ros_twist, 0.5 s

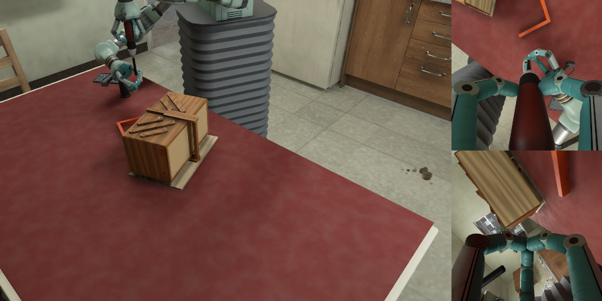R 461 158 129, -37 87 -31, -74 -48 -48, 0, tips 0 -8 132, 6 4 132, -7 4 132. L 449 150 313, 1 2 -100, 99 16 1, 27, tips 0 25 132, 17 -9 131, -17 -9 131. Base. Camera 627 1545 835, -29 -74 -61, -93 38 -1

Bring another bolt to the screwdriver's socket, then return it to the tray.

right_twist: {linear: {x: 0.000, y: 0.000, z: 0.000}, angular: {x: 0.00, y: 0.00, z: 0.00}}
right_gripper: {position: 0.000}
right_thumb: {thumb_x: 0.000, thumb_y: 0.000, thumb_z: 0.000}
right_index: {index_x: 0.000, index_y: 0.000, index_z: 0.000}
right_middle: {middle_x: 0.000, middle_y: 0.000, middle_z: 0.000}
left_twist: {linear: {x: 0.008, y: 0.014, z: -0.035}, angular: {x: 0.01, y: 0.00, z: 0.41}}
left_gripper: {position: 0.012}
left_thumb: {thumb_x: 0.000, thumb_y: 0.000, thumb_z: 0.000}
left_index: {index_x: 0.002, index_y: 0.001, index_z: -0.002}
left_middle: {middle_x: 0.000, middle_y: 0.000, middle_z: 0.000}
cmd_vel: {linear: {x: 0.000, y: 0.000}, angular: {z: 0.000}}
